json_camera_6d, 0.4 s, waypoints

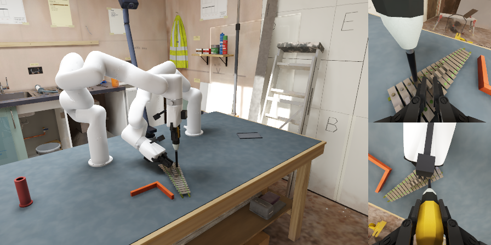R -40 56 1191, 2 95 31, 27 -31 91, 33. L -83 195 1224, 80 53 -28, -44 20 -87, 12. Camera 613, -2 -95 -31
{"right": {"position": [-0.040, 0.056, 1.191], "rotation": [-0.963, -0.063, 0.263, 0.269, -0.306, 0.913], "gripper": 0.033}, "left": {"position": [-0.083, 0.195, 1.224], "rotation": [0.403, -0.826, -0.394, -0.441, 0.202, -0.875], "gripper": 0.012}}

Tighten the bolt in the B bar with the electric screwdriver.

{"right": {"position": [-0.042, 0.061, 1.192], "rotation": [-0.963, -0.069, 0.261, 0.270, -0.305, 0.913], "gripper": 0.023}, "left": {"position": [-0.083, 0.200, 1.228], "rotation": [0.408, -0.821, -0.399, -0.442, 0.204, -0.873], "gripper": 0.012}}
